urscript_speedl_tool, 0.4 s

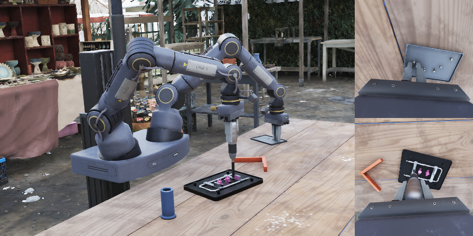R 168 417 1572, 0 100 0, -54 0 -84, 35. L 426 565 2065, -1 100 0, -58 0 81, 9. Base. Camera 583, -1 21 98, 100 6 0

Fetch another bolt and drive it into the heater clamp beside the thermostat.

speedl(in_tool([0.000, 0.000, -0.065, -0.02, 0.01, 0.09]), a=5) # right
rq_move(255) # right
speedl(in_tool([0.002, 0.001, 0.008, 0.01, -0.02, -0.01]), a=5) # left
rq_move(254) # left
set_base([0.000, 0.000, 0.000])
